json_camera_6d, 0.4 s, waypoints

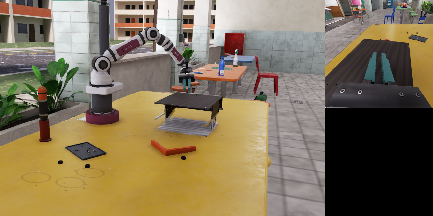R 120 -97 1474, -6 52 -85, -99 10 13, 12. Camera 1193, 3 -97 -23
{"arm": {"position": [0.120, -0.097, 1.474], "rotation": [-0.151, -0.846, -0.511, -0.986, 0.096, 0.133], "gripper": 0.012}}

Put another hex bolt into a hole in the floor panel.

{"arm": {"position": [0.045, -0.068, 1.389], "rotation": [-0.436, -0.729, -0.527, -0.836, 0.113, 0.537], "gripper": 0.012}}
